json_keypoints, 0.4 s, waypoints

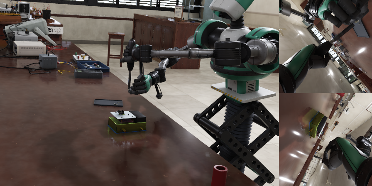R 555 -84 119, 96 -12 -24, 13 99 2, 0, tips 17 40 106, 19 53 108, 6 44 64, -10 42 57, -22 42 52. L 595 -126 275, 64 -76 -10, 76 63 14, 0, tips 35 -64 103, 20 -39 66, 6 -38 66, -9 -34 62, -22 -32 59. Base. Camera 1105 1400 540, -37 -89 -26, -93 36 8
{"right": {"points": [439.7, -69.5, 147.4, 554.1, -93.9, 118.5, 556.7, -74.1, 118.9], "thumb": [17.2, 40.0, 106.3], "index": [19.4, 52.6, 107.9], "middle": [6.4, 44.4, 64.1], "ring": [-10.2, 42.3, 57.3], "little": [-21.9, 41.6, 52.2]}, "left": {"points": [517.5, -34.8, 287.4, 602.4, -119.5, 276.5, 587.2, -132.1, 273.7], "thumb": [34.9, -64.4, 102.7], "index": [20.2, -39.4, 65.8], "middle": [5.6, -38.0, 66.1], "ring": [-9.4, -34.2, 61.5], "little": [-22.4, -32.4, 58.6]}, "base": [0.0, 0.0, 0.000]}

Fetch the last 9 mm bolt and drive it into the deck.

{"right": {"points": [440.3, -64.8, 152.8, 553.7, -93.8, 124.5, 557.0, -74.0, 124.7], "thumb": [18.0, 44.1, 104.3], "index": [20.0, 49.4, 105.7], "middle": [6.4, 44.4, 64.0], "ring": [-10.3, 42.4, 57.6], "little": [-21.6, 41.5, 52.4]}, "left": {"points": [517.2, -34.8, 288.7, 602.1, -119.4, 277.2, 586.8, -132.0, 274.3], "thumb": [34.4, -65.4, 102.1], "index": [20.5, -45.4, 57.8], "middle": [5.3, -45.2, 59.2], "ring": [-10.3, -41.3, 54.5], "little": [-21.8, -39.7, 48.7]}, "base": [-0.1, 0.0, 0.000]}
